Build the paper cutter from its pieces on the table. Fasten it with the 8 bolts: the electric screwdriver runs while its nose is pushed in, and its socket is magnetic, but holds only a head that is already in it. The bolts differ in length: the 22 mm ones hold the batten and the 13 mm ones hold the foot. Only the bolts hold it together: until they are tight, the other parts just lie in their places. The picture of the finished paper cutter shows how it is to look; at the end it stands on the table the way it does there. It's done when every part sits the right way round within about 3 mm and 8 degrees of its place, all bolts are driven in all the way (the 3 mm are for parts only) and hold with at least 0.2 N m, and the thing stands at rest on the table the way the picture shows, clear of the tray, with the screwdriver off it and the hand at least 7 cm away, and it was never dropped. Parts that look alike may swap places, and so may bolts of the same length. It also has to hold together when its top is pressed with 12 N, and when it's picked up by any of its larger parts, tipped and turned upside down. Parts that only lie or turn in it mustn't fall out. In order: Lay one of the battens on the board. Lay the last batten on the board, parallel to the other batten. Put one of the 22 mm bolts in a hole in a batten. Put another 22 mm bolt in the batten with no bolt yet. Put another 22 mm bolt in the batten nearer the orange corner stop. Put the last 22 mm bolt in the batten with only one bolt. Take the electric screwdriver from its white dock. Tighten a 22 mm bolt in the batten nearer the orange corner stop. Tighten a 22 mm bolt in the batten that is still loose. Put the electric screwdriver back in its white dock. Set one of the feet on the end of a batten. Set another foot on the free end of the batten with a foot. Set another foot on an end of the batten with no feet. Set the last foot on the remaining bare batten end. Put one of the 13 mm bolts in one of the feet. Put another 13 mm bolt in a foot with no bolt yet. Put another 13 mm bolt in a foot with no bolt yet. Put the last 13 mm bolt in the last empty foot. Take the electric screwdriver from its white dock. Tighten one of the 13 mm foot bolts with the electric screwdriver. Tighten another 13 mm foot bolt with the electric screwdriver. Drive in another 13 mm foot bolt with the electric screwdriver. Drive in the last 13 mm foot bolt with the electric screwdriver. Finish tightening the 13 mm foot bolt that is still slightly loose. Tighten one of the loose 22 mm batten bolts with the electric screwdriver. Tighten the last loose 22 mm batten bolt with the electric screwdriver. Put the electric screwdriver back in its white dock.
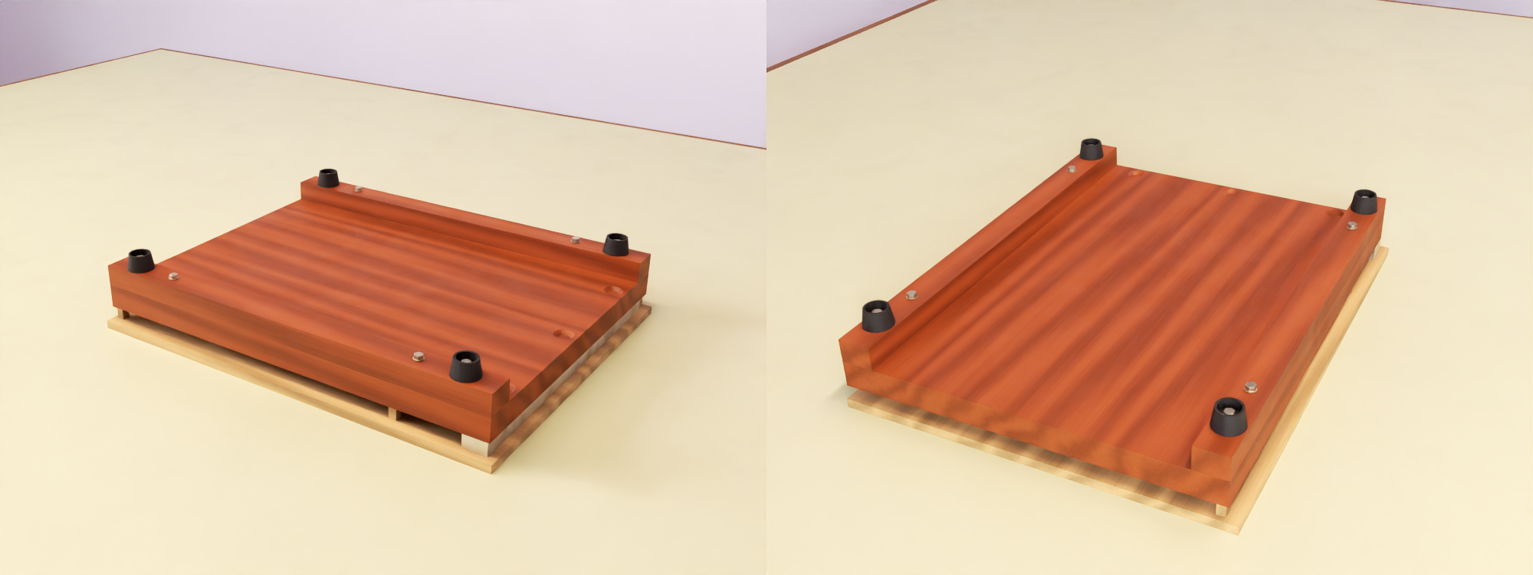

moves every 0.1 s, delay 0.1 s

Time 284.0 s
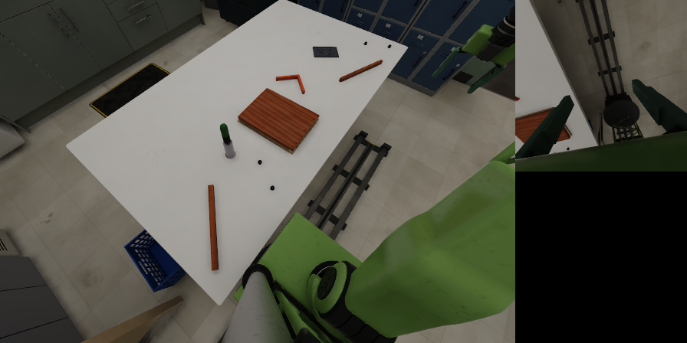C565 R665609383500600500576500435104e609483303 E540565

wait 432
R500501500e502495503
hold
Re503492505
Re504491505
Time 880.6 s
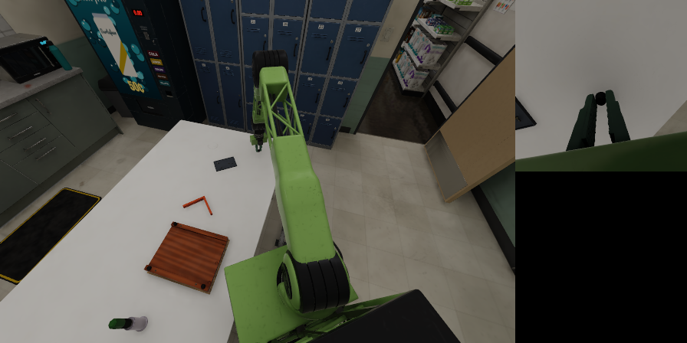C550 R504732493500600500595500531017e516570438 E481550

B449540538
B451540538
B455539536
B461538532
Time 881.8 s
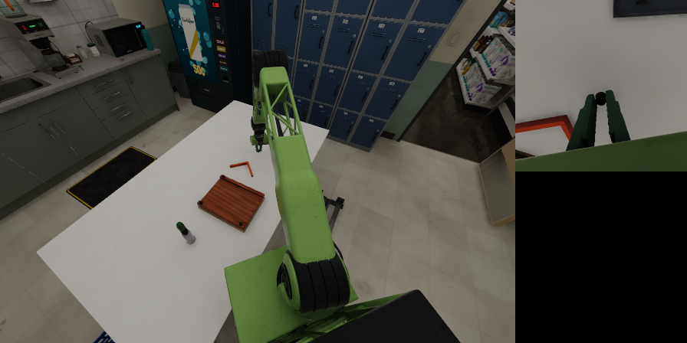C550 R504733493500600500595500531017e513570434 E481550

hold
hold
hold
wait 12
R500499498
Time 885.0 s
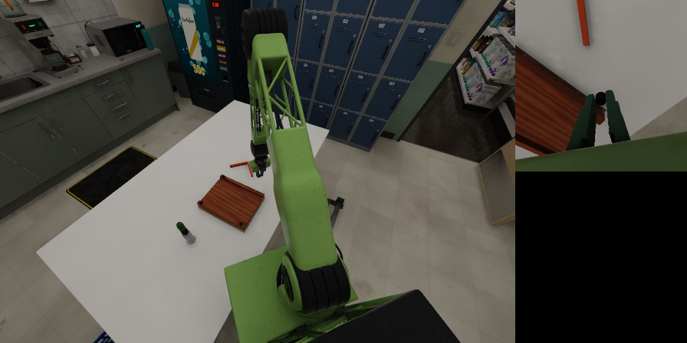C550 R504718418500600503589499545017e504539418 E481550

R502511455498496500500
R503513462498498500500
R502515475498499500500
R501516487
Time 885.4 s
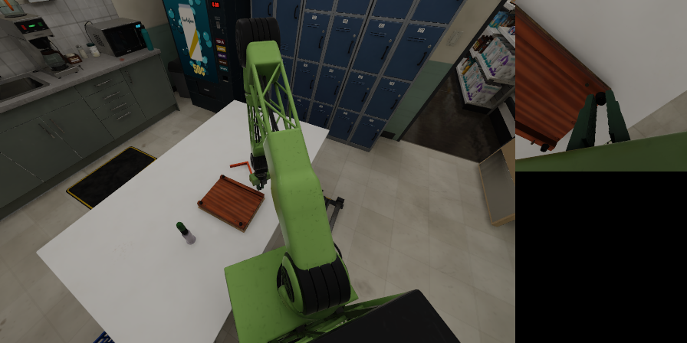C550 R505724402500600500588500548017e501547421 E481550

R501513495
R500509499
R499505501
R500503501
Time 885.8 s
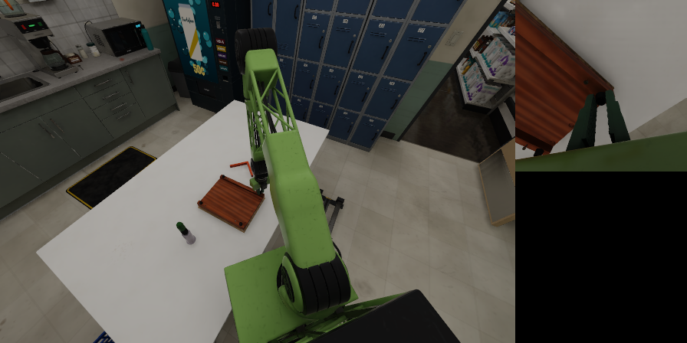C550 R505729401500600500588500548017e500552424 E481550

hold
R500500500
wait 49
R500501500
hold
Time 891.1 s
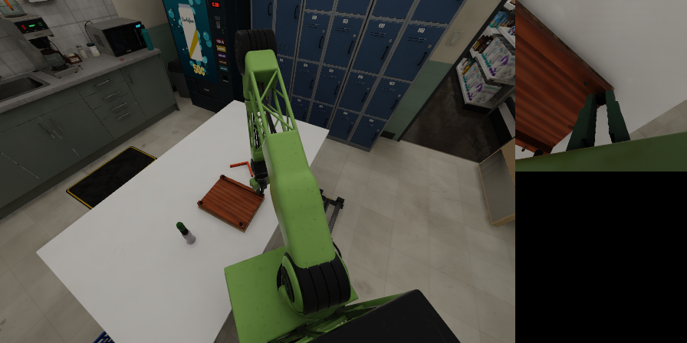C550 R505729401500600500588500548017e500552424 E481550

R500502500
R499503500
R499504500
hold
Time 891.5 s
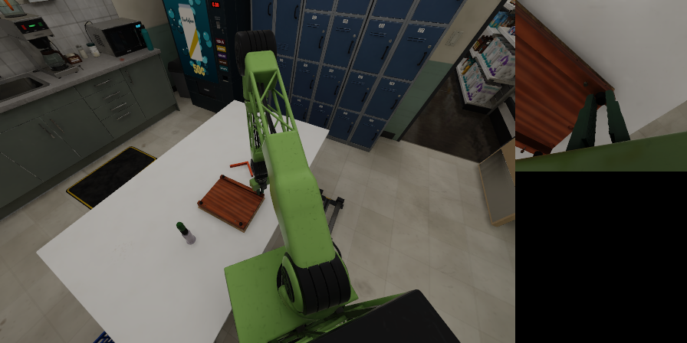C550 R505730401500600500588500548017e499554425 E481550

R501501500
R501501500
R500501500
hold
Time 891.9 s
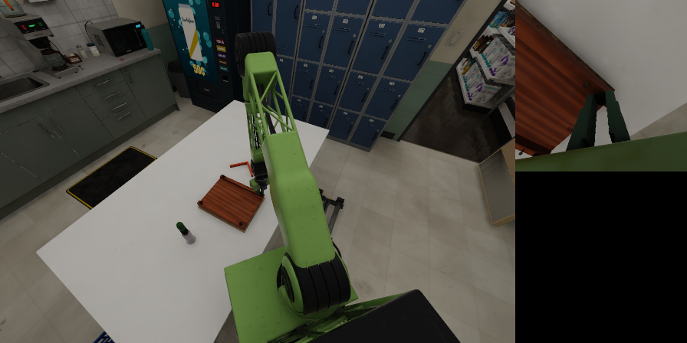C550 R505731401500600500588500548017e499554425 E481550

hold
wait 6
R501500501
hold
R500500500
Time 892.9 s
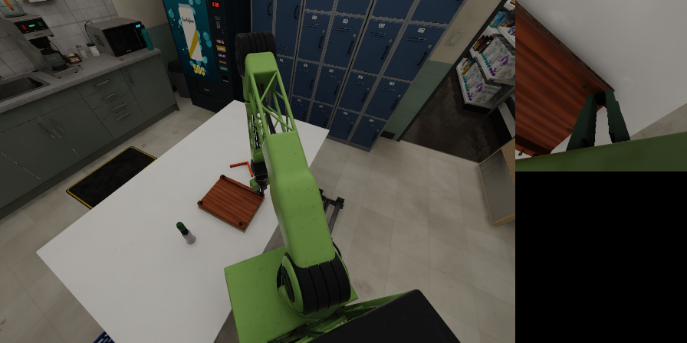C550 R505731401500600500588500548017e500554425 E481550

hold
hold
hold
R500500500500500499511
hold
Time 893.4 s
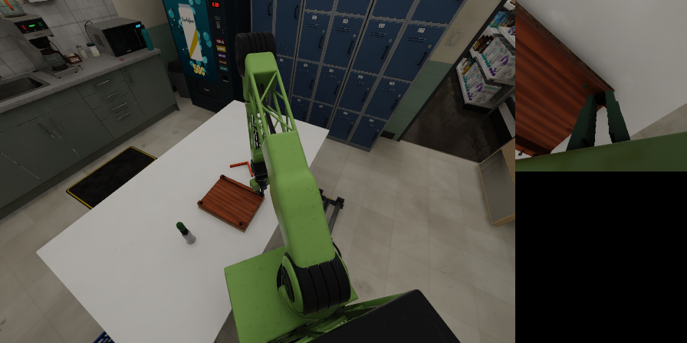C550 R505731401500600500587500549017e499554425 E481550

R500500500500500500500
hold
hold
hold
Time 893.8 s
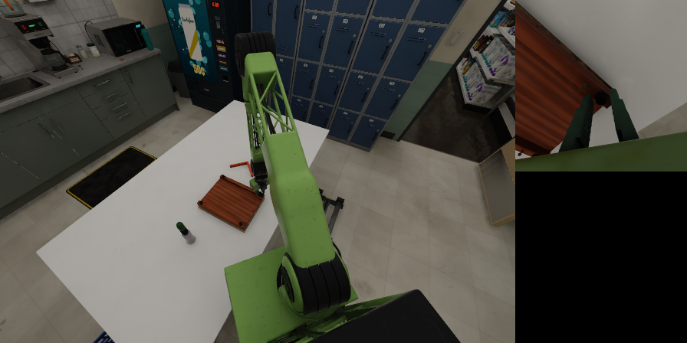C550 R505731401500600500587500549028e499554425 E481550

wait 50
R500499500
R500497500
R500492500
R500484499
R500479498
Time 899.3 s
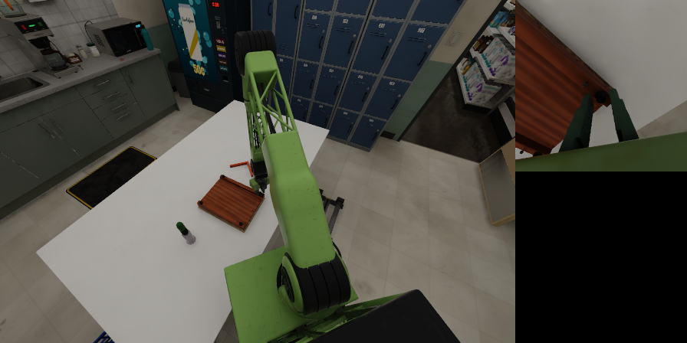C550 R505728401500600500587500549028e500550423 E481550

R500481499
R500487500
R500494501
hold
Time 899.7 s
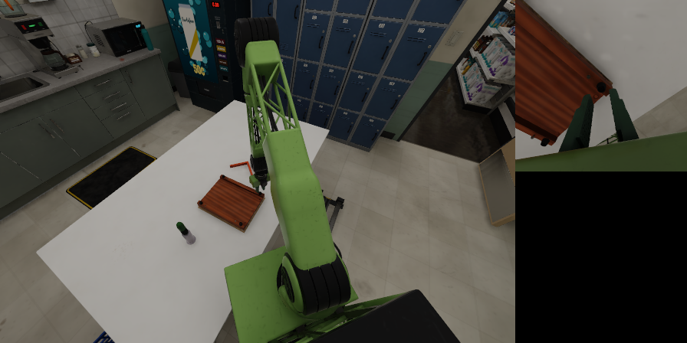C550 R505721401500600500587500549028e500543419 E481550

R500500500
hold
hold
hold
B503497496
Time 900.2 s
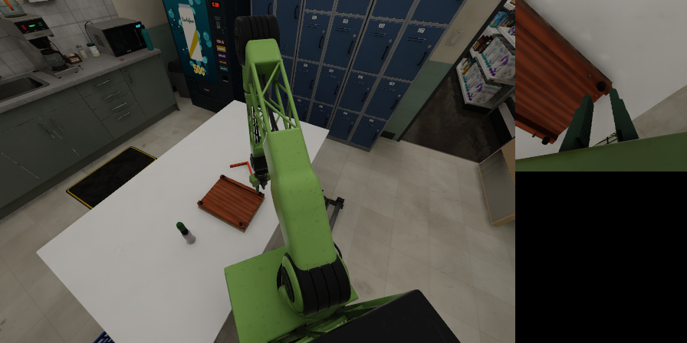C550 R505720401500600500587500549028e500543419 E481550

B511487486
B521475473
B529468463
B530468462
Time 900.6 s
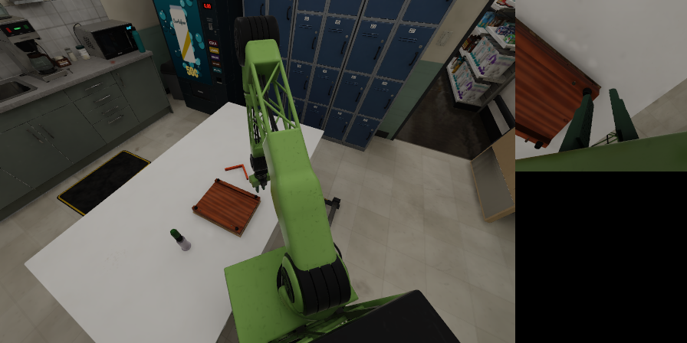C550 R505720401500600500587500548028e504543422 E481550

B525474469
B516485481
hold
hold
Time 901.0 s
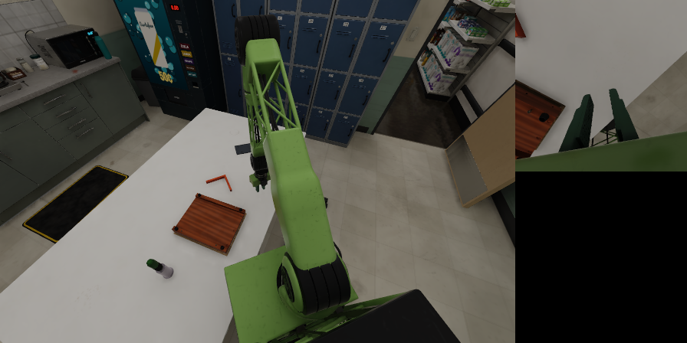C550 R505721400500600500587500549028e501543418 E481550

hold
hold
hold
hold
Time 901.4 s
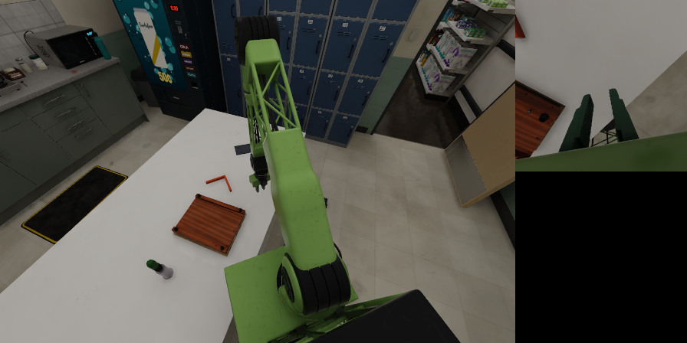C550 R505721401500600500587500549028e500543419 E481550

hold
hold
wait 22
R499500502500499500500
R497498509501497501500
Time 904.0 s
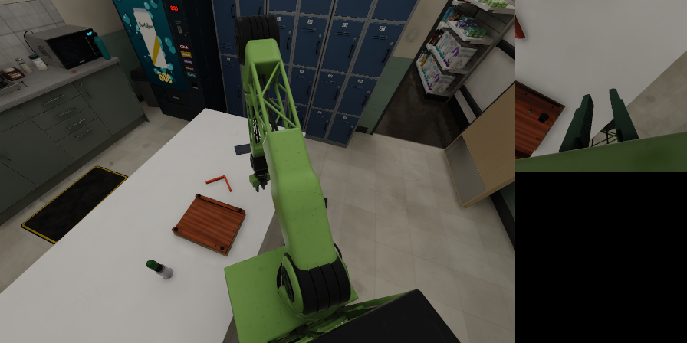C550 R505720401500600500587500550028e500543419 E481550

R494497518501494501500
R489495529500493500500
R484494539499494500500
R481496544497496499500
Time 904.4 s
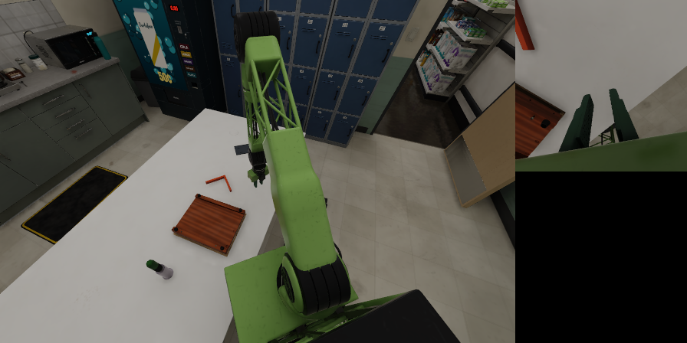C550 R499718416500600499582501557028e500540417 E481550

R480499546496497498500
R479500546496498497500
R480498545496499497500
R482499545495498497500
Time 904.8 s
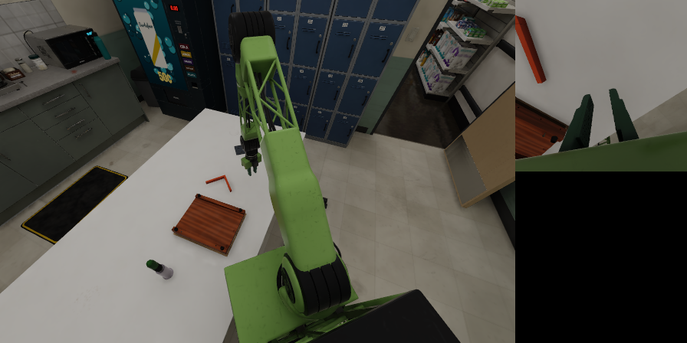C550 R492718434504600493580501559028e496541416 E481550

R484502546495496497500
R485505545494491496500
R485506544493485493493
R486505543492480490500
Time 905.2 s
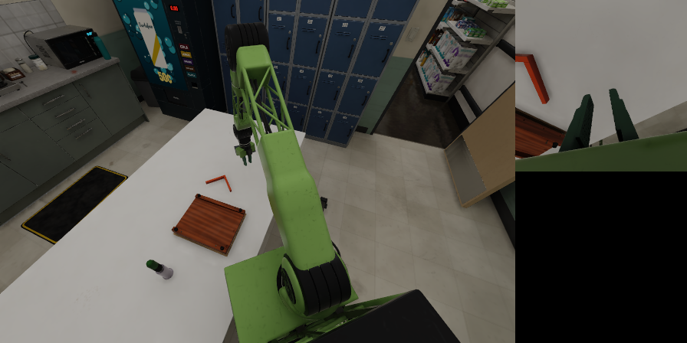C550 R484720456515597483569502573023e491551421 E481550

R487505542492477489500
R487506542492476487500
R486508542493477485500
R487509541493478483500
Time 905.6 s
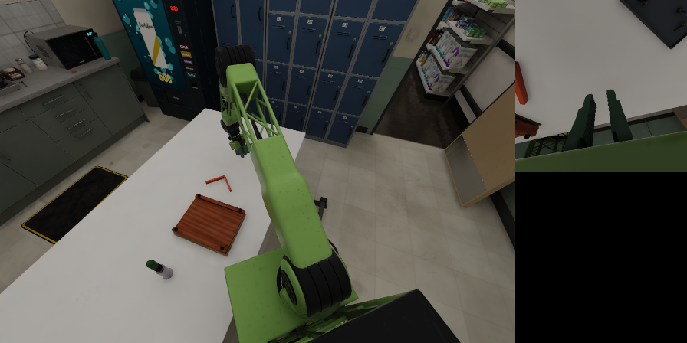C550 R479722473537591480543502590021e479568425 E481550

R490508541494480482500
R492509542495483482500
R492509541496485482500
R491509538497487483500
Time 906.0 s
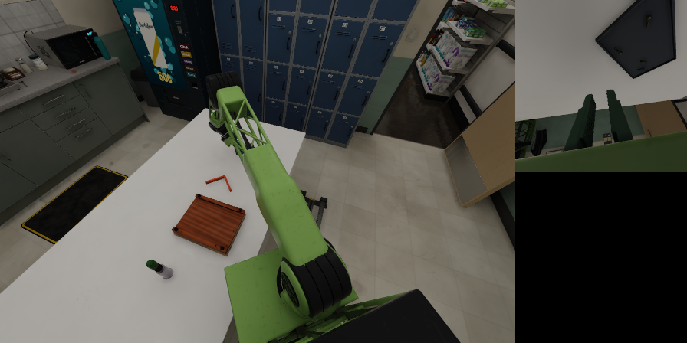C550 R474725493567573486517503599021e467593429 E481550

R490509535499490483500
R491509533500492484500
R492510530501493485500
R494512524501495488500
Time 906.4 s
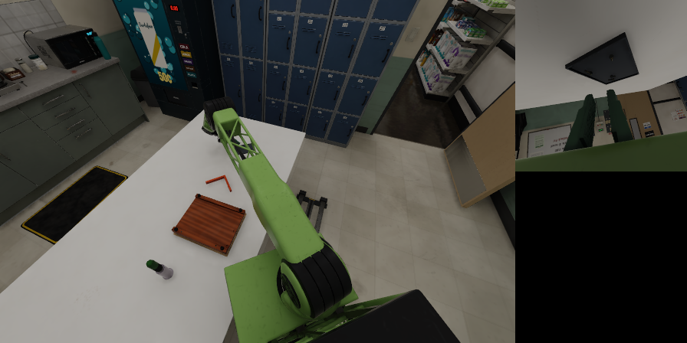C550 R471728506581558493507502600021e460619430 E481550

R496515517501497492500
R499516509501498495500
R501514503
R501509501
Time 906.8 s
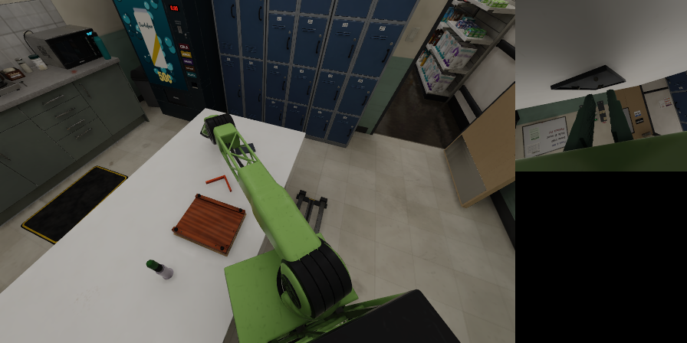C550 R470735511586551495505501600021e458635430 E481550

R501504501
R500502500
hold
hold
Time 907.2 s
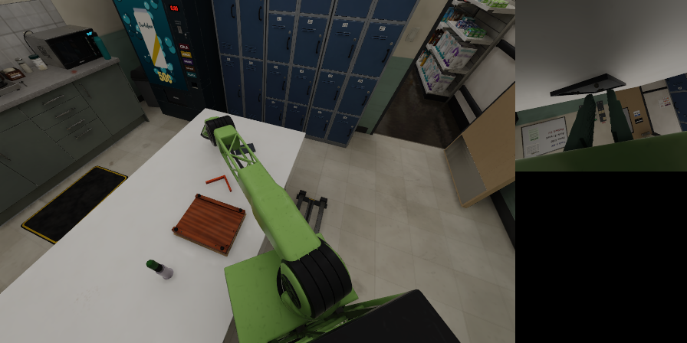C550 R470736511586551496505501600021e458636430 E481550

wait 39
R500500500500500500494
R500501500501500500500
R500503500
R500505500
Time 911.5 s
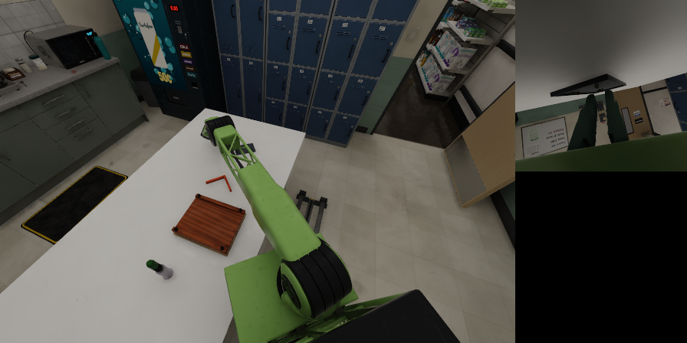C550 R470736511586551496505500600015e458636430 E481550

R499507499
R499507499
R499505500
R500503500
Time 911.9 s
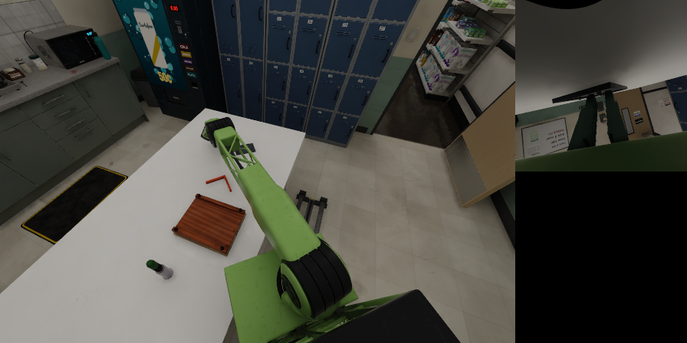C550 R469739511586551496505500600015e458639429 E481550

hold
R500502500
R500502500500500500485
hold
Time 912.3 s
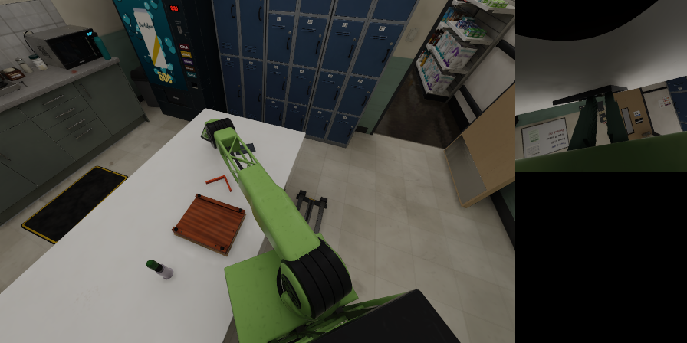C550 R469739511586551496505500600007e458639429 E481550

hold
hold
hold
hold
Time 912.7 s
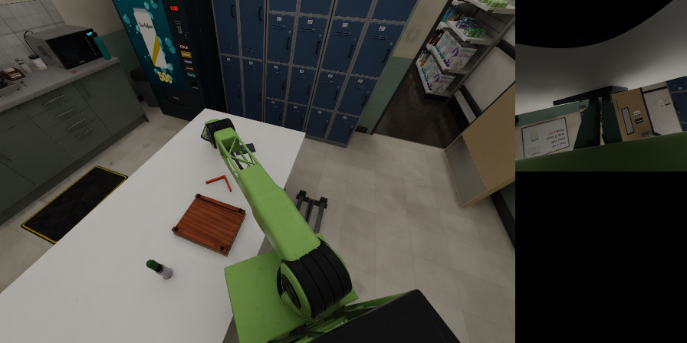C550 R469739511586551496505500600006e458639429 E481550

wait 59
R500501500
R501498499
R501494499
R501487496499499502500
R501484491497498504500
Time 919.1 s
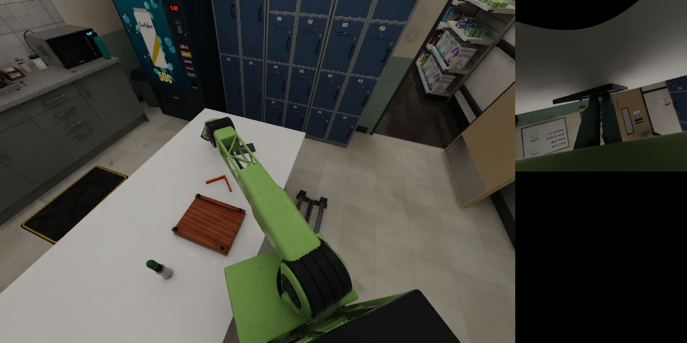C550 R470737510586551496504500600006e458634429 E481550

R501485484496496507500
R501489479495495510500
R500491474494496512500
R499493470494496514500
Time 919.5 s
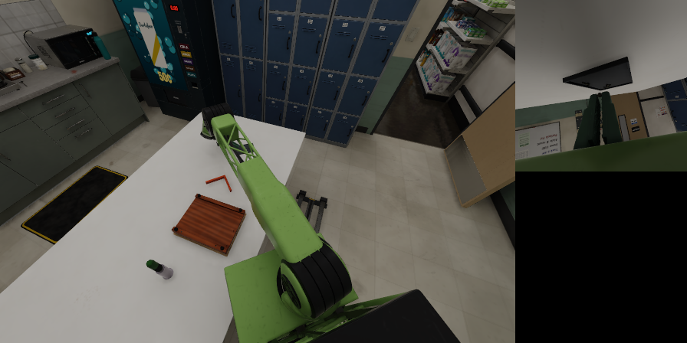C550 R470731501578562498496507600006e458610428 E481550

R499494468495496516500
R500492466496496517500
R500492465497497518500
R500491463498498520500
